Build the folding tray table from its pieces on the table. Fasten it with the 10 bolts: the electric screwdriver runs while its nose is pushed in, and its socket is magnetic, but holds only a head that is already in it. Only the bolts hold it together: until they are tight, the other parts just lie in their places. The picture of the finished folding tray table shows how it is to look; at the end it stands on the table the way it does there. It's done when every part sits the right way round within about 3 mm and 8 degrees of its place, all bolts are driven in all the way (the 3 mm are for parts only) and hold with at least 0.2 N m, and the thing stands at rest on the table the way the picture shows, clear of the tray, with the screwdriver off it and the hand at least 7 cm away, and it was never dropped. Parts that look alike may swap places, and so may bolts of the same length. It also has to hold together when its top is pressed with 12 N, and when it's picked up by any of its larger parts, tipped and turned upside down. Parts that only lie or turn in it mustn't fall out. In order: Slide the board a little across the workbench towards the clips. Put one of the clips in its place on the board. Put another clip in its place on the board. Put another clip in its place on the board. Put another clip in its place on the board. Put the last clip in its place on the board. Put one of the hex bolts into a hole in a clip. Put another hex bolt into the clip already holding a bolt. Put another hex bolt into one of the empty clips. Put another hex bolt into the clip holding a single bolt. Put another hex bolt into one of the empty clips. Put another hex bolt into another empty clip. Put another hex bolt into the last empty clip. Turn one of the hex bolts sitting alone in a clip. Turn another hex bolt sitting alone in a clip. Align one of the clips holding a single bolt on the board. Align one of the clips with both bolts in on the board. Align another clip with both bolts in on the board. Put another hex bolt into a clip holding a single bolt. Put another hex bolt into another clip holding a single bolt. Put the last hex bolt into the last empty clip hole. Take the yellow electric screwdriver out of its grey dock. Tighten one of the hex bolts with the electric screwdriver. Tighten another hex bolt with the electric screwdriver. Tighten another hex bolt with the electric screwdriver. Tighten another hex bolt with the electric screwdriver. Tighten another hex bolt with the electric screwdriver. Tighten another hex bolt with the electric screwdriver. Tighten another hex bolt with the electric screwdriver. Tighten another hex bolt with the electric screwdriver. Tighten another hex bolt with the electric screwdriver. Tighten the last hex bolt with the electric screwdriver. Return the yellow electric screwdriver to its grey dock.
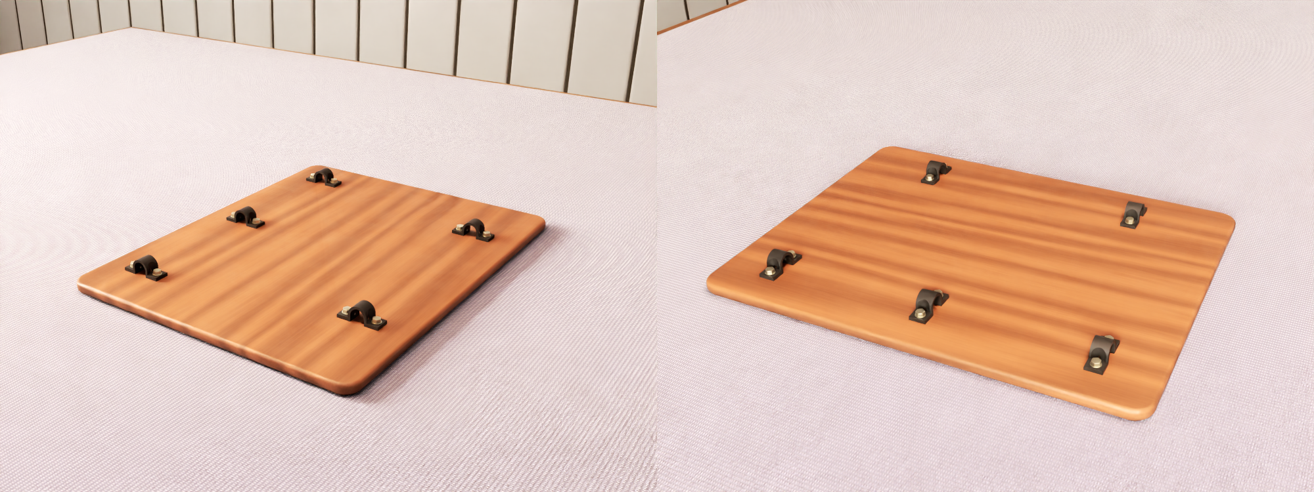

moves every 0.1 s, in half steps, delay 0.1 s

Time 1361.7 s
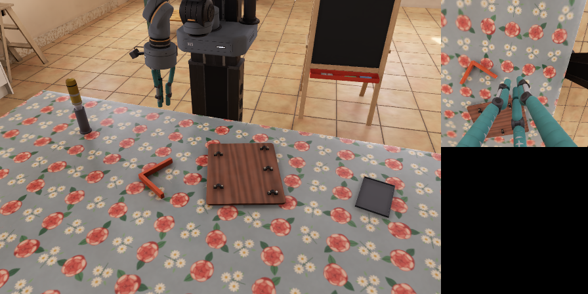C537 R450646506493600500449496586018e467524538

hold
hold
hold
hold
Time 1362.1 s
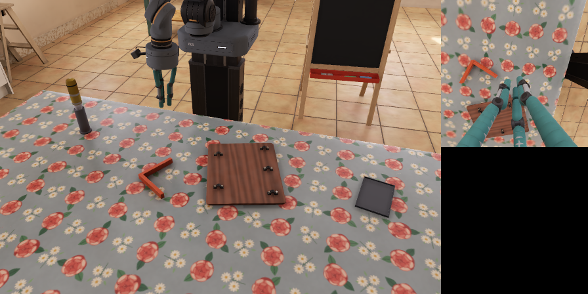C537 R451646506493600500449496586018e468524538

hold
hold
hold
hold
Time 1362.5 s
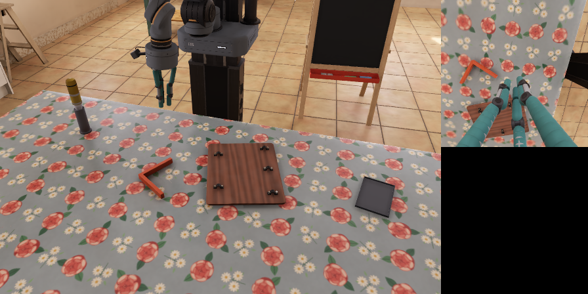C537 R450646506493600500449496586018e468524538

hold
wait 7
R495498503500502500540
R486492506500506500540
R469482511498514499540
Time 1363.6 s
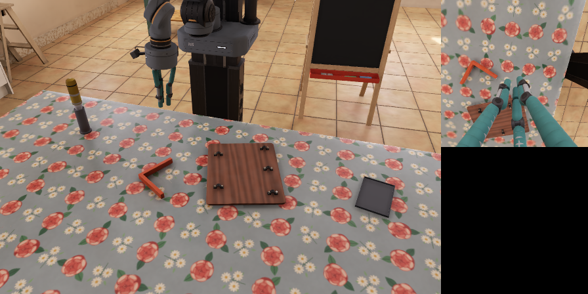C537 R449644507493600500452496588029e467524539

R447472517498524499540
R427464525499530497537
R413460529499534497500
R407460529499538497500
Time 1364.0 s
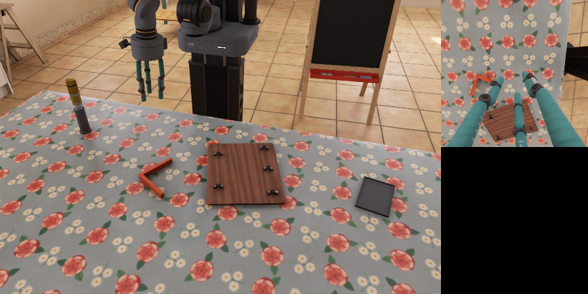C537 R432636512494600500474498597065e460522547

R408458526499538497500
R408458526498538499500
R408462532498538499500
R408470534498540499500
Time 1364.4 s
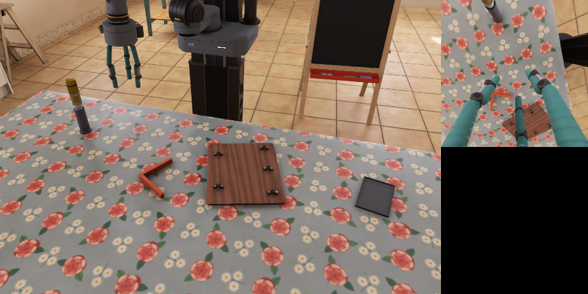C537 R415628517496600500499500600070e451521553

R404476533501540498500
R402482532501540498500
R401490534498542499500
R401496536498542499500
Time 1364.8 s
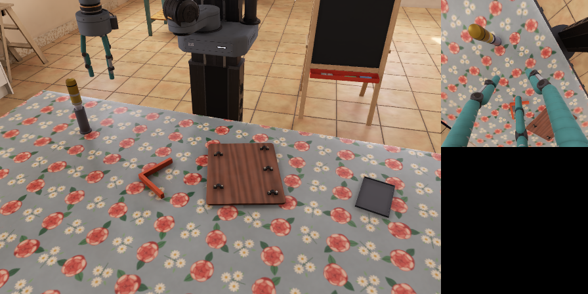C537 R391624525498600500534500594070e438523556

R399500533498542499500
R398504531500542500500
R400504531500540500500
R408502532498536499500
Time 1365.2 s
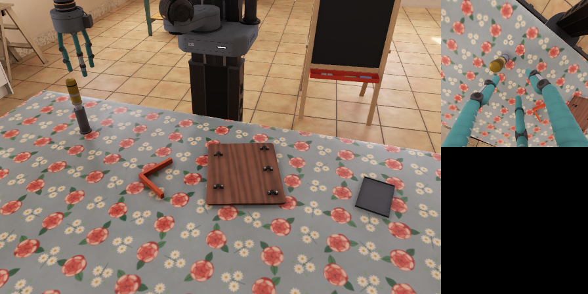C537 R372625531499600501558500581070e421530557

R424504528498530499500
R443504522500524500500
R460504513499516502500
R477502505499510502500
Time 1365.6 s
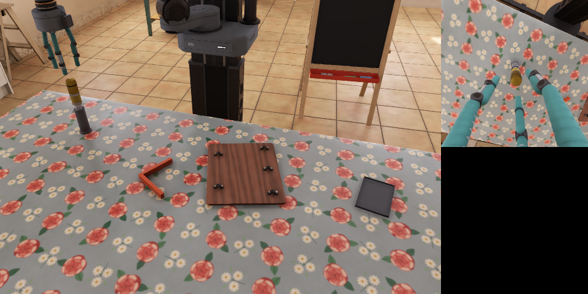C537 R358626536500600501573499569070e410536559

R491500503
hold
hold
hold
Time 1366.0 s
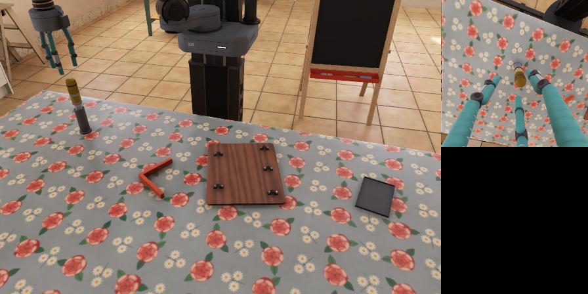C537 R358625537500600501574500568070e409536560

hold
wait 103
R501502498
R507508492
R515516486
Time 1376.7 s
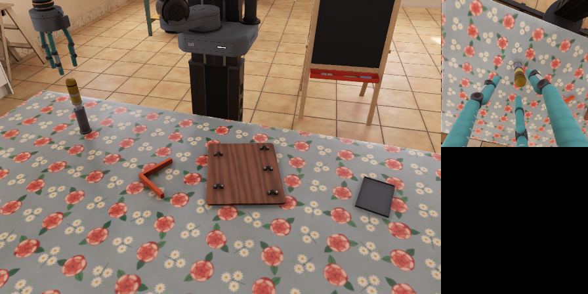C537 R358627536500600501573500568070e410536559

R521526481
R519534481
R513544485
R505552491
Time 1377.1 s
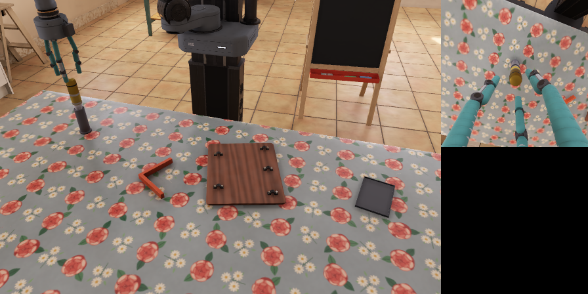C537 R362634532500600501573500568070e411537556

R501556498
R501560503e492524487
R502558501
R503550499
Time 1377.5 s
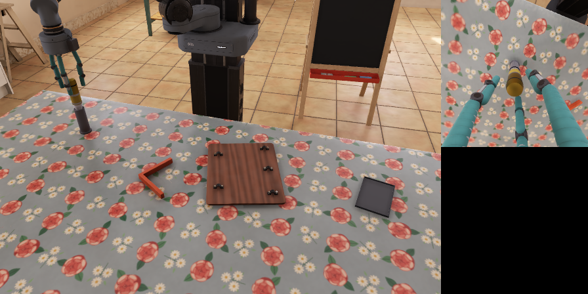C537 R362646532500600501573500568070e408543553

R501536498
R499522502
hold
R500502500
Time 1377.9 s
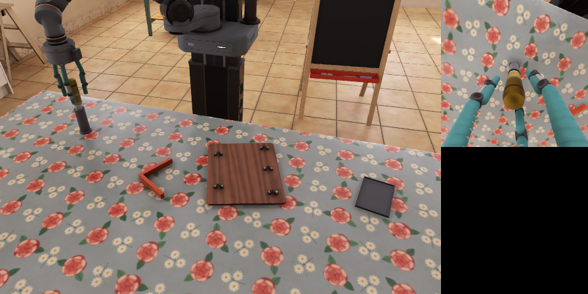C537 R362652532500600501573500568070e407545552

hold
hold
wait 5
R500500500500500500460
R500500500500500500460
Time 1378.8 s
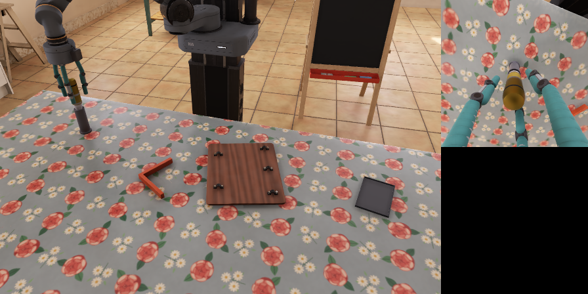C537 R362652532500600500573500568069e407545552

R500500500500500500460
R500500500500500500460
R500500500500500500460
R500500500500500500460
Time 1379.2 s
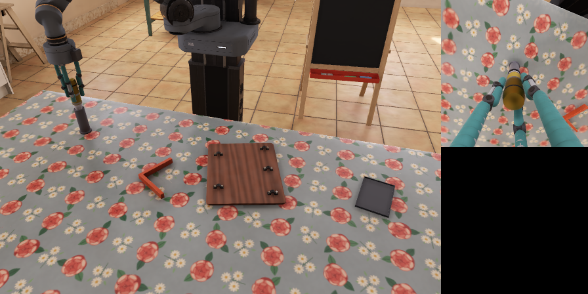C537 R362652532500600500573500568040e407545552

R500500500500500500490
R500500500500500500490
R500500500500500500490
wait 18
R500490500
R500476500
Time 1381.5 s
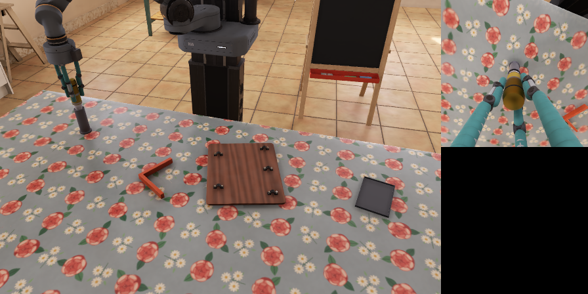C537 R362652532500600501573500568040e407545552

R500452500
R499432502
R500416500
R502408501
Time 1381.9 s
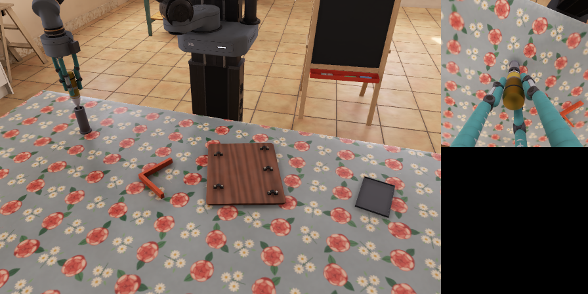C537 R362638532500600500573500568040e411539555

R503406499
R505408497
R527436488
R557472478
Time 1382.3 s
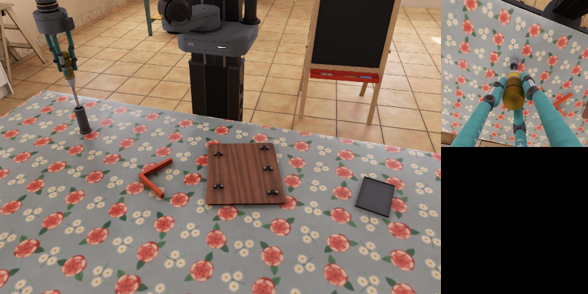C537 R365621531500600500574500568040e416533557

R585500470
R598510468
R600512469
R598512468
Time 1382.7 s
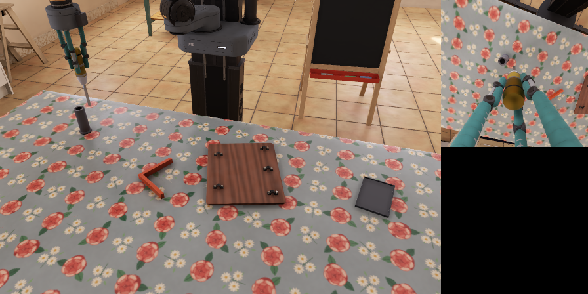C537 R384622525499600500573501568040e431527554

R596512469
R596514467
R596516467
R600518469
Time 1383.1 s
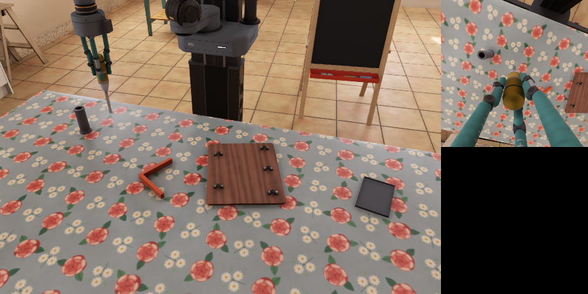C537 R402626518499600500573500568040e445523551

R596516467
R592514466e557498478
R591514464
R593514464
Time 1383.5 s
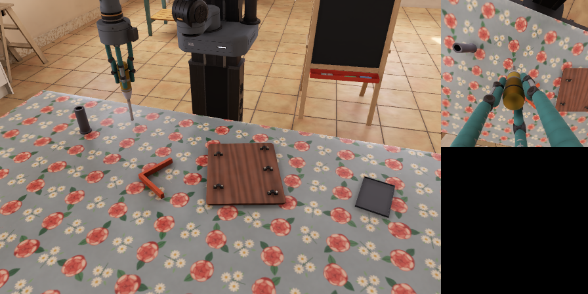C537 R425630510500600500573500568040e457522547

R593516464
R592518466
R594516469
R595514471
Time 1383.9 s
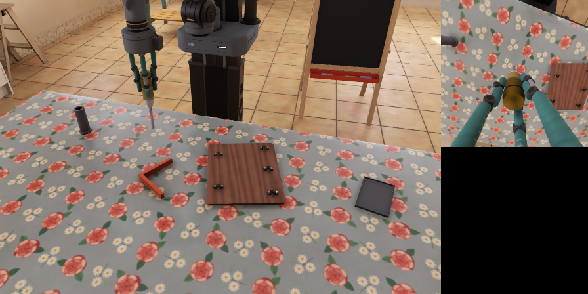C537 R443634504499600500573500568040e468523542

R598512470
R597514466
R596516463
R597516464
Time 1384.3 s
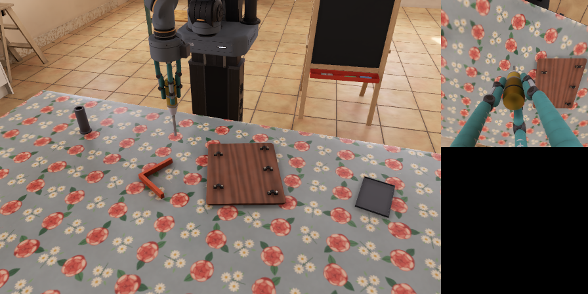C537 R467638496499600501573500568040e479524537

R594514467
R591512470
R577512476
R563512480
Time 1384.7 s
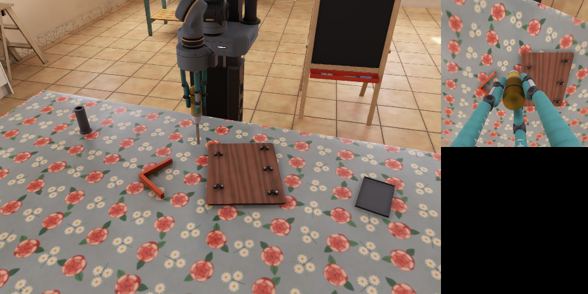C537 R484641490499600500573500568040e490527532

R547508485
R534502492
R518498495
hold
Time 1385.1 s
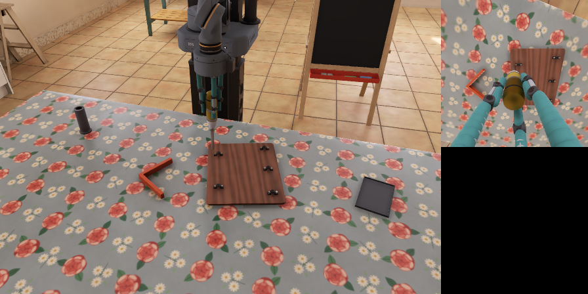C537 R494643487499600500573500568040e495529530

R500498500
hold
hold
hold
hold
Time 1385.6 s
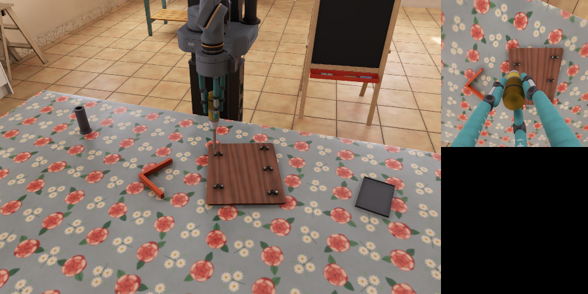C537 R494643487500600500573500568040e495529530

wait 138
R499502502
R500514508498500499500
R500526513
R500524513498500499500
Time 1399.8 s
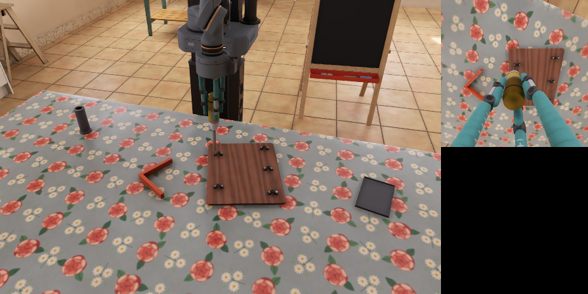C537 R494647488500600499573501568040e495530529

R500512506
hold
hold
hold
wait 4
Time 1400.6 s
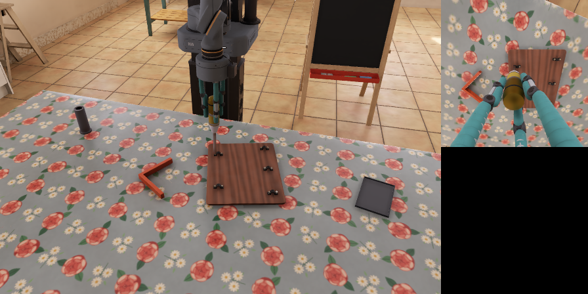C537 R494648489500600499573501568040e495530529

hold
hold
hold
hold
hold
hold
hold
hold
hold
hold
hold
hold
hold
R500500500
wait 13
R499500502
R499504502
